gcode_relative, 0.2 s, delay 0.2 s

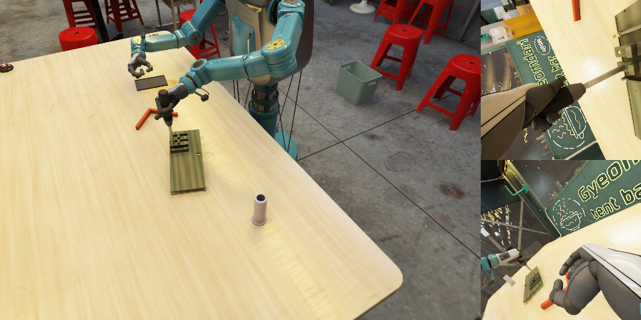R 571 -80 130, -33 92 -20, 94 33 -4, 4, tips 18 33 106, 18 60 108, 6 44 74. L 644 338 182, 56 73 -40, -79 61 2, 0, tips 66 -96 78, 21 -31 71, 5 -29 59. Base. Camera 839 1181 833, -36 -61 -71, -87 50 1

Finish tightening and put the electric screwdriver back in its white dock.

T2 G91 G1 X2.1 Y6.9 Z-1.0 A-3.0 B1.3 C0.0 S0.0
